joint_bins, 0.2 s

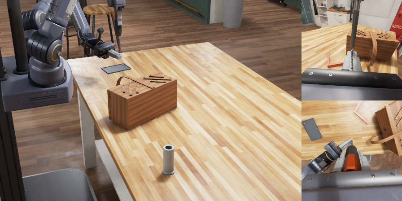R joints -43 42 -1 75 -15 76 46, 441 80 1122, 1 0 -100, 0 -100 0, 32. L joints 45 57 23 123 89 44 -8, 435 89 943, 49 -85 -17, -87 -50 0, 2. Torso joints 580. Base. Camera -83 -1859 1673, 30 85 -44, 94 -34 -1

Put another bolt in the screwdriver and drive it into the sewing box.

128 128 128 128 128 128 128 2 128 124 129 130 129 128 130 0 128 128 128 128
